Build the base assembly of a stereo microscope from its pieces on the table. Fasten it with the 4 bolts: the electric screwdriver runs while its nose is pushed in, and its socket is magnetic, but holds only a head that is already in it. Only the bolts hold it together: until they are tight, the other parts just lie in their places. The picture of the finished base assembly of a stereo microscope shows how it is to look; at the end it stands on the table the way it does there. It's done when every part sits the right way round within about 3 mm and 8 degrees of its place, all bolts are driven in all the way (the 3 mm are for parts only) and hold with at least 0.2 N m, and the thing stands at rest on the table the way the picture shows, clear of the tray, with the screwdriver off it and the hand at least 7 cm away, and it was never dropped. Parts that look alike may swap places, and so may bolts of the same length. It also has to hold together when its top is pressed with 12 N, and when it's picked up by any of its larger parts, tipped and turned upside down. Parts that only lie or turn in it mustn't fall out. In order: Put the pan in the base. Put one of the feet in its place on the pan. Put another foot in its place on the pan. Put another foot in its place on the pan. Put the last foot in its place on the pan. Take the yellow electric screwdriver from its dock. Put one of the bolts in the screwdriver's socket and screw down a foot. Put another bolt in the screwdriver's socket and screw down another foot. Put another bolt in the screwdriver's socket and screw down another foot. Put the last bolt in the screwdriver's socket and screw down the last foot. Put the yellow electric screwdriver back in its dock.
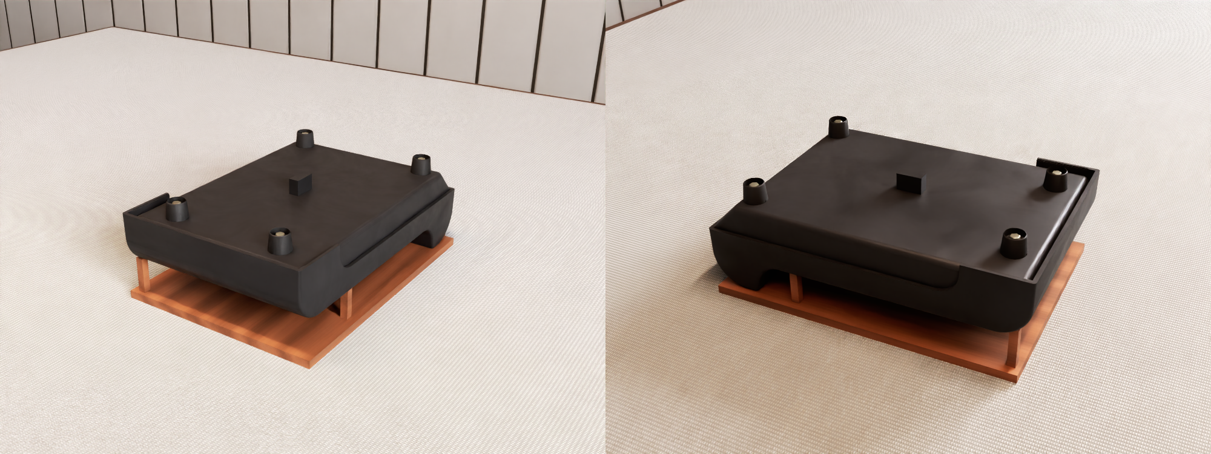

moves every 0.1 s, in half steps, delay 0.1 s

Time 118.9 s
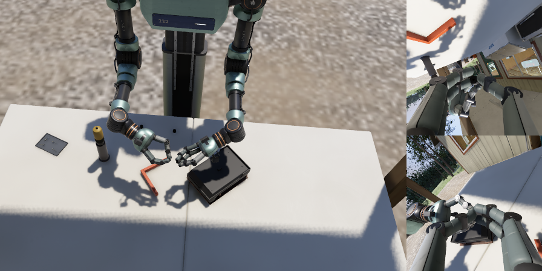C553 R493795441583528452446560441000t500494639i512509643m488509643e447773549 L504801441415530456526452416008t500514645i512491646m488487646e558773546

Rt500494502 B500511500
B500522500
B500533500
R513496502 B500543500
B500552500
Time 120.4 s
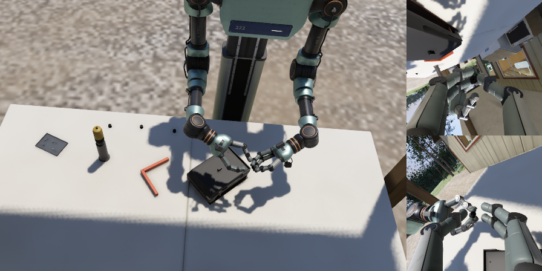C553 R567795439583528452446560441024t500479645i512520646m488520646e520773546 L578801438415530456526452416008t500514645i512491646m488487646e631773543

B500522500
B501511500
hold
hold
hold
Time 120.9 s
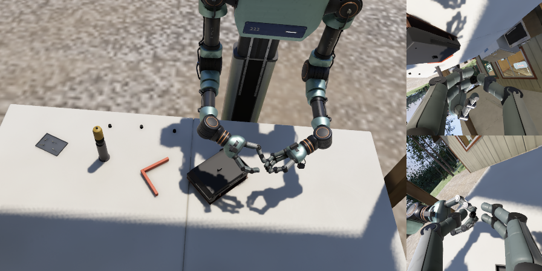C553 R576795438583528452446560441024t500479645i512520646m488520646e530773546 L588801438415530456526452416008t500514645i512491646m488487646e641773542

hold
hold
hold
hold
hold
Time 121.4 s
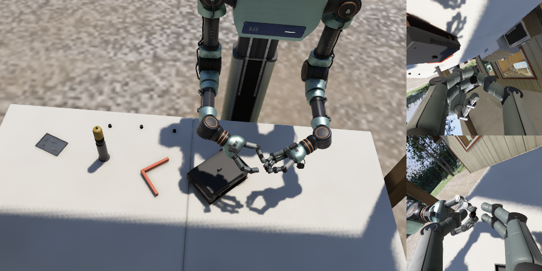C553 R576795438583528452446560441024t500479645i512520646m488520646e530773546 L588801438415530456526452416008t500514645i512491646m488487646e641773542

hold
hold
hold
hold
R499502502 L501502503
R499510502 L501510503
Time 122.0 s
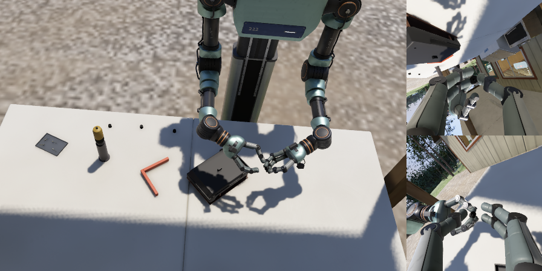C553 R576795438583528452446560441024t500479645i512520646m488520646e530773546 L588801438415530456526452416008t500514645i512491646m488487646e641773542

R502524501 L502524501
R504542502 L502540501
R504556502 L501556503
R504568502 L503566504
R502568501 L504566502
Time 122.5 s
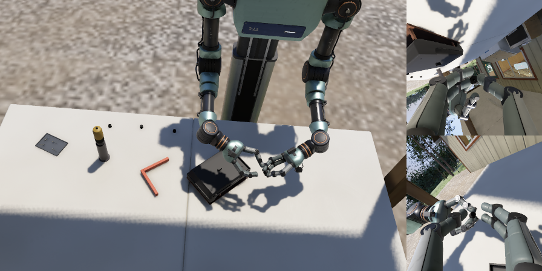C553 R577806438584528453446560441024t500479645i512520646m488520646e530773543 L588812438415530456526452416008t500514645i512491646m488487646e642773540

R502562501 L502560501
R501548503 L502544501
R499532502 L501530503
R499514502 L501516503500500500500
R501504503
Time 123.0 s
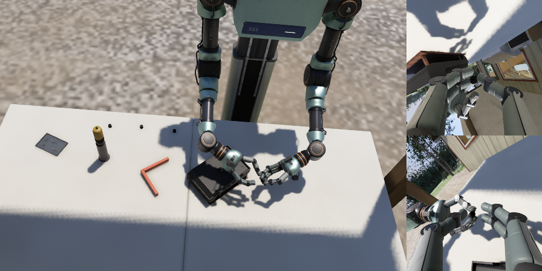C553 R577820438584528452446560441024t500479645i512520646m488520646e529772539 L589825438415530456526452416008t500514645i512491646m488487646e642772535

hold
hold
hold
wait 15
Lm500504499
hold
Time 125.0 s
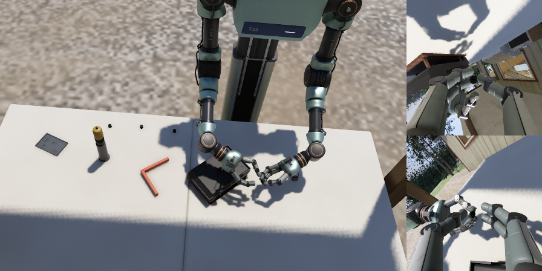C553 R577820438583528452446560441024t500479645i512520646m488520646e530772539 L589826438415530456526452416008t500514645i512491646m488487646e642772535

hold
hold
Lm500505498
hold
hold
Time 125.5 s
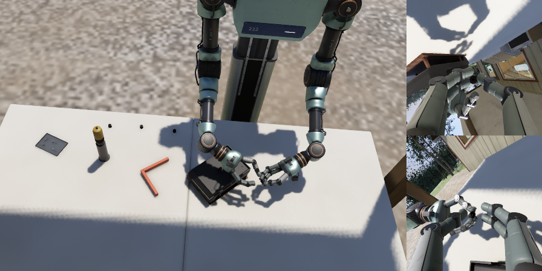C553 R577820438583528452446560441024t500479645i512520646m488520646e529772539 L589826438415530456526452416008t500513645i512491646m488487647e642772535

R502500501t500502500i500498500m500498500
R511504501498500499500t500503499
R521508503t500504499
R524510501498502499500t500504499i500498500m500498500
R524508501i500498499m500498499
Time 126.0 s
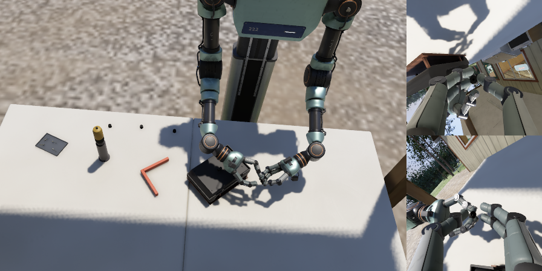C553 R580822438583527452446560441019t500482645i512518646m488518646e531772538 L589826438415530456526452416008t500513645i512491646m488487647e642772535

R518506500t500503499i500498499m500498499
R511504501i500498500m500498500
R505502503
R503500504497498501500
R503498504491498509500i500499500m500499500
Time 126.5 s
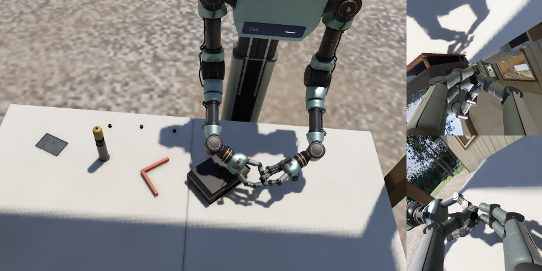C553 R584823438583527452446559440014t500485644i512516646m488516646e533771537 L589826438415530456526452416008t500513645i512491646m488487647e642772535

R504496502487498518500i500499500m500499500
R503498504489500513500t500501501
R499498502
Ri500499500m500499500
Rt500501500
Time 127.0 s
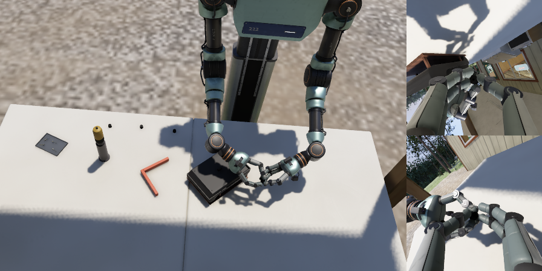C553 R584823438581530450442551436012t500486644i512515646m488515646e535771539 L589826438415530456526452416008t500514645i512491646m488487647e642772535

Rt500502500i500498500m500498500
hold
Rt500502499
Rt500503499i500498499m500497499
hold
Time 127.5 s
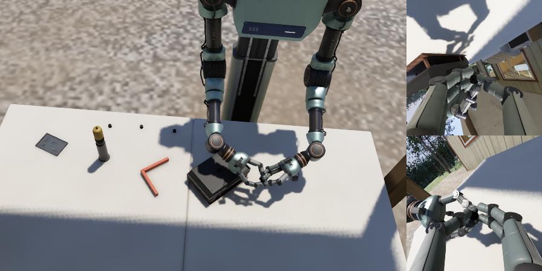C553 R584823437581530450442551436009t500487644i512513646m488514646e535771539 L589826438415530456526452416008t500514645i512491646m488487647e642772535

Ri500498500
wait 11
Lt500499500m500502500
Lt500501500m500499500
Lt500502500i500498500m500498500
Lt500503500i500497500m500497500
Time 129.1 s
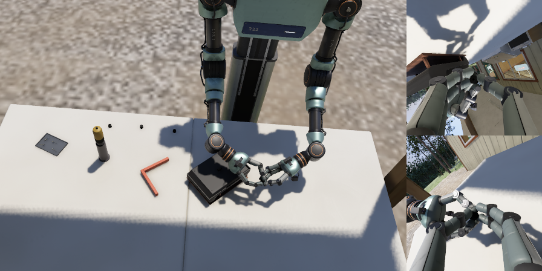C553 R584823437581530450442551436008t500488644i512511646m488514646e535771539 L589826438415530456526452416008t500514645i512491646m488486647e642772535

hold
Li500496500
Li500496501
hold
R496494500 L503500504t500501500i500497500
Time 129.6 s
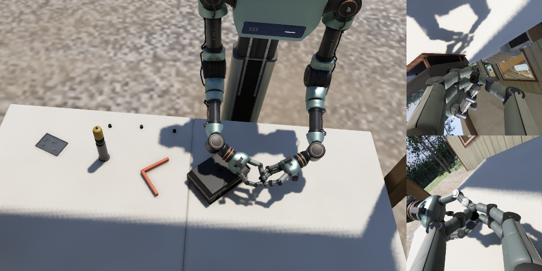C553 R584823437581530450442551436008t500488644i512511646m488514646e535771539 L589826438415530456526452416015t500517645i512486646m488484647e642772535

R486488497499498502500 L507502504i500498500
R479486503493490505500 L514506507t500502500i500497500m500498499
R476486513481476511500 L523508511t500501500i500498500m500499499
R479488521471464515500 L533504514t500502500i500497500m500497499
R480488528466456519500 L539494515t500502500m500498500
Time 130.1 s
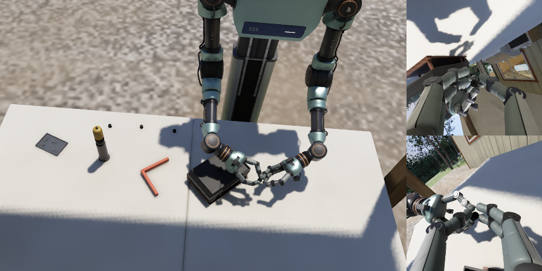C553 R580821439585531458448541425008t500488644i512511646m488514646e529771537 L593828439415530456526452416019t500518645i512483646m488483646e646772536

R482490531463454520500m500497499 L542484514
R484492532463452522500 L543480512
R487494531463452522500 L541478511t500501500
R486494529463454520500 L539476510
R486494529463452520500 L539478510
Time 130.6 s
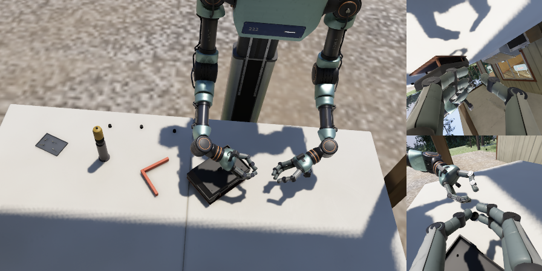C553 R576819446591537482478507403008t500488644i512511646m488514646e525770532 L603824442415530456526452416022t500520645i512481646m488481646e652773540

R488494530463452522500 L534480508
R488496534463452522500 L523484507
R490498535463454520500 L515488505
R489502532466458519500 L510492503
R489508530469460518500
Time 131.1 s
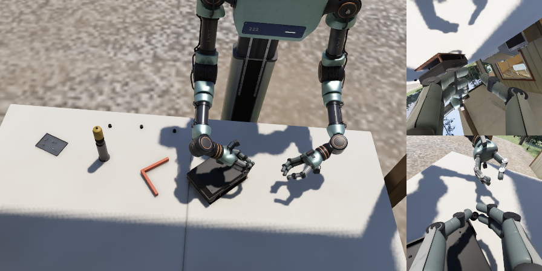C553 R572819455585553506524472407008t500488644i512511646m488514646e525769530 L611820444415530456526452416023t500521645i512481646m488481646e659772543

R492514521480472513500
R498518508493488505500
R501516503
hold
hold
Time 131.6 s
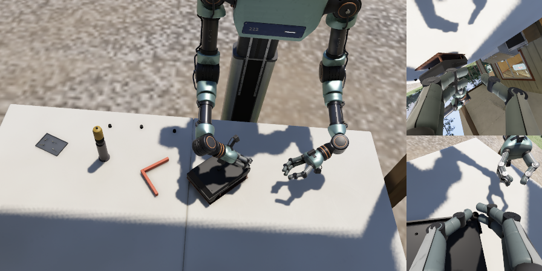C553 R571823459577562514545462419008t500488644i512511646m488514646e527769529 L612819444415530456526452416023t500521645i512481646m488481646e659772543

hold
hold
L499498502
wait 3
Rm500496499
hold
hold
Rt500502500m500497499
hold
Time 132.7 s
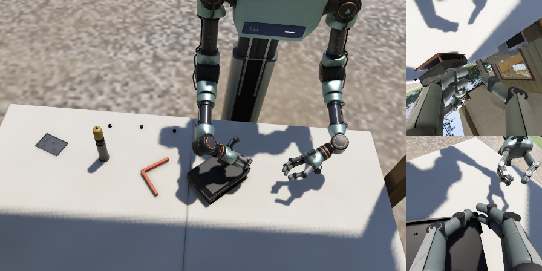C553 R571823460577562514545462419007t500488644i512511646m488513646e527769529 L612819444415530456526452416023t500521645i512481646m488481646e659772543

hold
Ri500499500m500496499
Rt500503499
hold
hold
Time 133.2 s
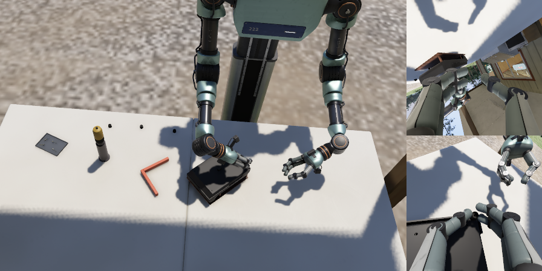C553 R571823460577562514545462419007t500488645i512511646m488513646e527769529 L612819444415530456526452416023t500521645i512481646m488481646e659772543

hold
Ri500499500
hold
hold
Rt500503499
hold
hold
hold
hold
hold
hold
hold
hold
hold
hold
hold
hold
hold
hold
hold
hold
hold
hold
hold
hold
hold
hold
hold
hold
hold
hold
hold
hold
hold
hold
hold
hold
hold
hold
hold
hold
hold
hold
hold
hold
hold
hold
hold
hold
hold
hold
hold
hold
hold
hold
hold
hold
hold
hold
hold
hold
hold
hold
hold
hold
Rt500503499
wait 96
R497500501501500503500
R493502501504500506500
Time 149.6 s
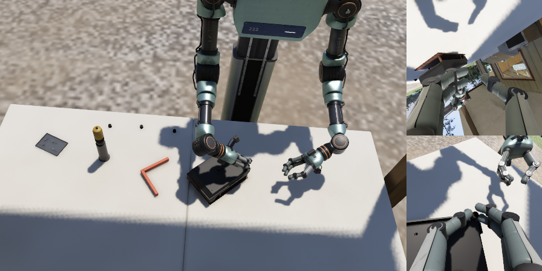C553 R571823460577562514545462419006t500488645i512510646m488513646e527769529 L612819444415530456526452416023t500521645i512481646m488481646e659772543

R490502502505500509500
R488502501506500510500
R488502501506500510500
R490502502505500509500
R492504503504500506500
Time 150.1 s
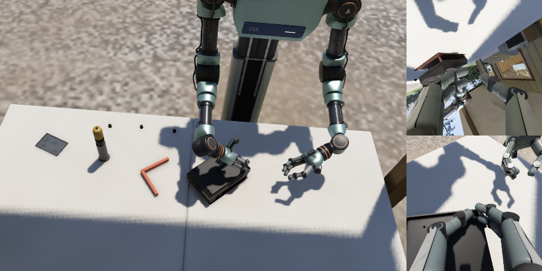C553 R568825459572567517548470417006t500488645i512510646m488513646e527769528 L612819444415530456526452416023t500521645i512481646m488481646e659772543

R495506502
R496510500
R498510499
R500508500
R502504501
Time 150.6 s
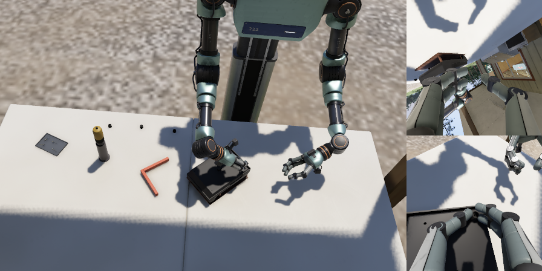C553 R567828459570569518548472417006t500488645i512510646m488513646e527768526 L612819444415530456526452416023t500521645i512481646m488481646e659772543

R502502501
hold
R499500502
hold
hold
hold
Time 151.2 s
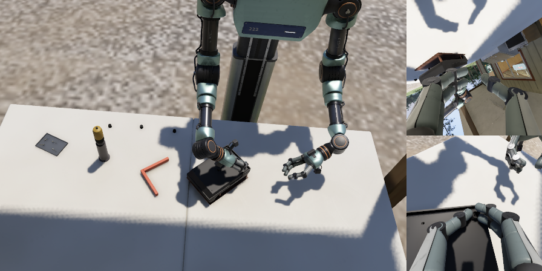C553 R567828459570569518548472417006t500488645i512510646m488513646e527768526 L612819444415530456526452416023t500521645i512481646m488481646e659772543

Rt500502500m500498500
Rt500501500m500499500
Rt500499500i500502500m500501500
Rt500497499i500503500m500502499
hold
Rt500498500
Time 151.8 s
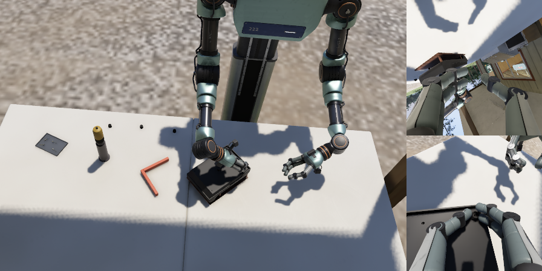C553 R567828459570569518548472417010t500486645i512511646m488515646e527768526 L612819444415530456526452416023t500521645i512481646m488481646e659772543

Rt500498500i500502500
Rt500498501i500503501m500500501
Rt500498501i500504501m500501501
R499496502
R501490503t500496500i500505500m500503500
R503480504
R505472503t500496500i500504500m500503500
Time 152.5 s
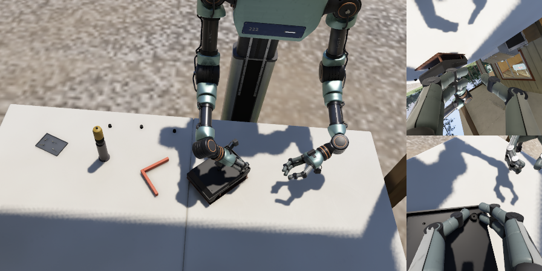C553 R567827459570569518548472417018t500482646i512517647m488517647e527768526 L612819444415530456526452416023t500521645i512481646m488481646e659772543

R509466504i500502500
R510472507
R505484504
hold
hold
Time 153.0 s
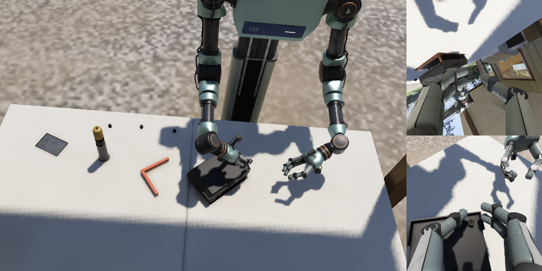C553 R569821460570569518548472417023t500479646i512520646m488520647e529769528 L612819444415530456526452416023t500521645i512481646m488481646e659772543

hold
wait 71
Rt500493502i500507502m500507502
Rt500480505i500523505m500523505
Rt500460503i500539503m500542502
Rt500453498i500543499m500545498
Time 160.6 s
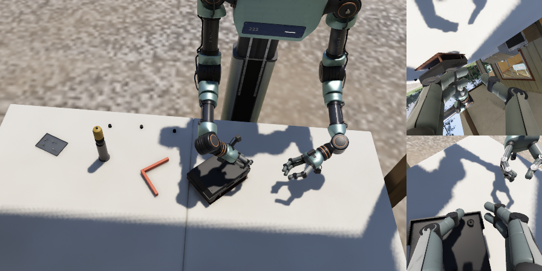C553 R569821460570569518548472417047t500468649i512532650m488532651e529769528 L612819444415530456526452416023t500521645i512481646m488481646e659772543

Rt500466496i500531496m500532496
Rt500482496i500521496m500519496
Rt500491497
hold
Rt500497499m500502499
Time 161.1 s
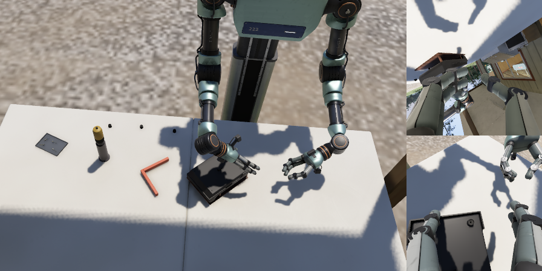C553 R569821460570569518548472417126t500425646i512574647m488573647e529769528 L612819444415530456526452416023t500521645i512481646m488481646e659772543

hold
Rt500501500
hold
Ri500499500m500499501
R490498506499500502500t500501500m500499500
R479498512501502503500t500503500i500497499m500496500
R457498519504506506500t500505502i500497501m500496501
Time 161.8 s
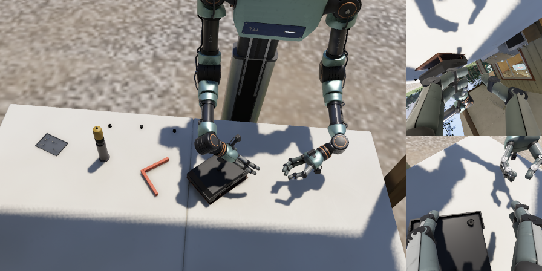C553 R568821460570569518549472417126t500425645i512573647m488574647e528769529 L612819444415530456526452416023t500521645i512481646m488481646e659772543

R437498525503510508500t500513504i500491503m500491503
R419500534504514511500t500522505i500484504m500484504
R408500537505514513500t500525504i500481504m500481504
R402500541505514513500t500520502i500484503m500484503
R402498541505514513500t500513500i500489501m500489501
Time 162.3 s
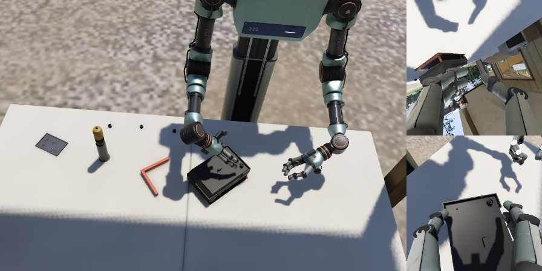C553 R550821467565575514542479412095t500446650i512558651m488558650e516771539 L612819444415530456526452416023t500521645i512481646m488481646e659772543

R401498538506516514500t500508498i500492499m500493499
R401500538506516514500t500507497i500494498m500494498
R403502539505514513500t500508496i500493497m500493497
R405502540503514513500t500510496i500490497m500490497
R405502540505514513500t500509496i500490497m500490497
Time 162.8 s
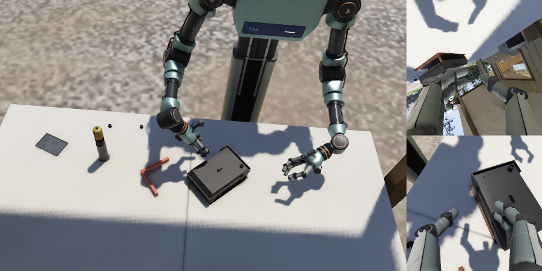C553 R523822477557582509531488406064t500462648i512544650m488544650e494767552 L612819444415530456526452416023t500521645i512481646m488481646e659772543

R403504539504512515500t500487499i500506498m500506498
R403506539504512515500
R405508540502512514500t500488499i500506498m500506498
R405512540501512516500t500500499i500499499m500499499
R404516537503510517500t500508499i500493499m500493499
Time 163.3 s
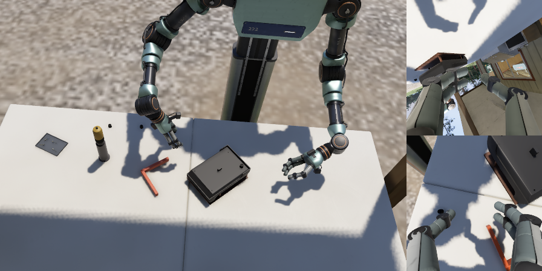C553 R495824487546589505520495402072t500455646i512545647m488545647e473753562 L612819444415530456526452416023t500521645i512481646m488481646e659772543

R403518539503510517500t500516498i500488499m500488499
R403520539500510518500t500518496i500486498m500486498
R407518539500510518500t500519495i500485497m500485497
R408518537500508518500
R407520539500508518500t500507496i500494497m500494497
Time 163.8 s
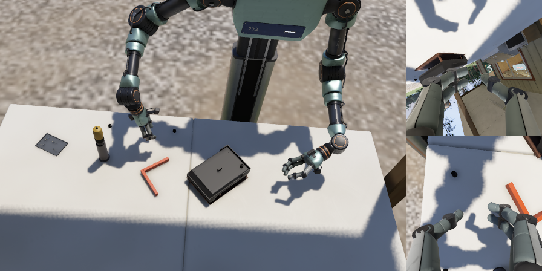C553 R468829498532595503511499401038t500474642i512530644m488530644e461739568 L612819444415530456526452416023t500521645i512481646m488481646e659772543

R410522538500508518500
R408522537499508520500t500500498i500499498m500499498
R408520537499508520500t500499499
R410520538501508521500t500499499i500500499m500500499
R410522538501508521500i500500499m500500499
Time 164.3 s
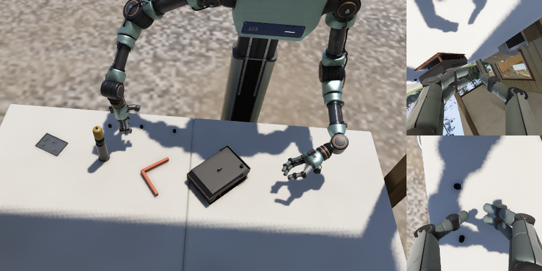C553 R442835508516599501504500400025t500481638i512523641m488523641e457733569 L612819444415530456526452416023t500521645i512481646m488481646e659772543

R416524535500506518500t500500499
R428522529499506515500i500500499
R450516520499504511500m500500499
R469508514500502509500t500502499i500498499m500498499
R486502506t500502498i500498499m500498499
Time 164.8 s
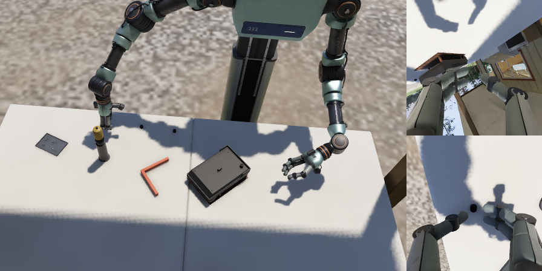C553 R421842516502600501498501400025t500481637i512523640m488523640e459736567 L611819444415530456526452416023t500521645i512481646m488481646e659772543

Rt500502498i500498499
R501498503i500499499m500499499
hold
Ri500500499m500500499
Rt500500499i500500499m500500499
Rt500502496i500490488m500490488
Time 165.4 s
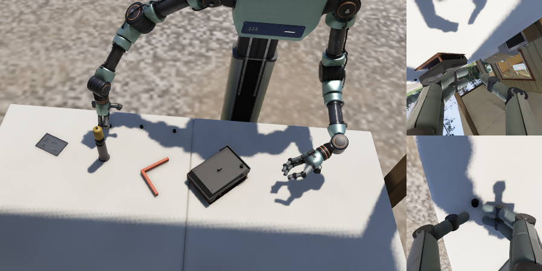C553 R419842516499600501497501400021t500483634i512521638m488521638e459737567 L612819444415530456526452416023t500521645i512481646m488481646e659772543

Rt500496497i500497493m500497493
Rt500499496i500498494m500498494
Rt500495498i500505500m500505500
Ri500504500m500504500
hold
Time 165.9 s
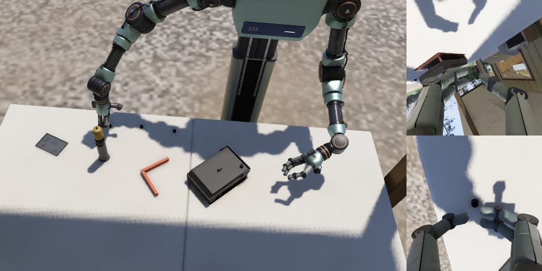C553 R419842516499600501497501400018t500482630i512517630m488517630e459737567 L612819444415530456526452416023t500521645i512481646m488481646e659772543

hold
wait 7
Rt500501500i500499500m500499500
R506506501
R512518503502502501500t500502500i500498500m500498500
R513524504t500502500i500499500m500499500
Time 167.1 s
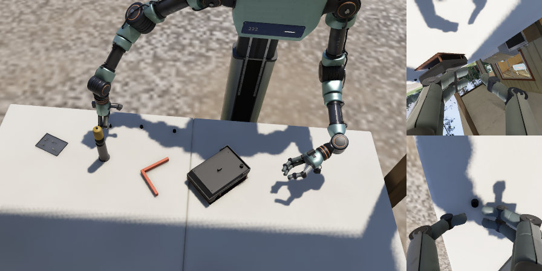C553 R419844516499600501497501400022t500480629i512519630m488519631e461739566 L612819444415530456526452416023t500521645i512481646m488481646e659772543

R514522503500500500500t500504499i500498499m500498499
R511518501t500504499i500497499m500497499
R506514501
R504510502t500502499
R502504501t500502499i500498499m500498499
